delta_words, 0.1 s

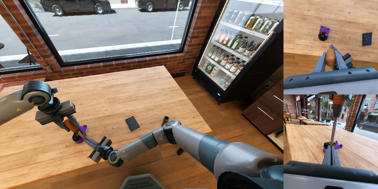R -357 694 256, -87 21 46, 47 0 89, 3. L -364 523 259, 0 100 1, 87 -1 49, 34. Base. Camera 778, 0 73 69, 100 0 0

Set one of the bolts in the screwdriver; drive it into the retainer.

R up 1 close 3 L down 11 tipaway 0 close 10 B500500500
